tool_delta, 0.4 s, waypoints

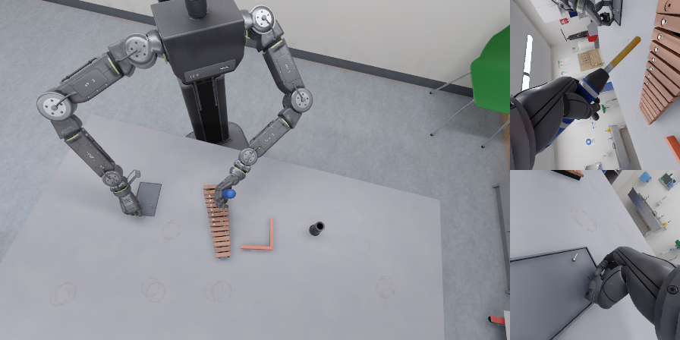R -435 1132 301, 0 100 0, 44 0 -90, 3, tips 15 28 90, 15 51 92, 6 37 62, -8 34 55, -18 33 50. L -64 976 276, 8 45 -89, 97 17 18, 0, tips 14 -47 101, 18 -60 104, 4 -33 103, -10 -49 102, -23 -48 90. Base. Camera 1137, 5 92 40, 100 -5 0

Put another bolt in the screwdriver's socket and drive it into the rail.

R500500506500500500500t500501500i500499500m500500500r500500500l500500500 L500500499500500500500t498488494i500503500m500505497l500500500 B500500500
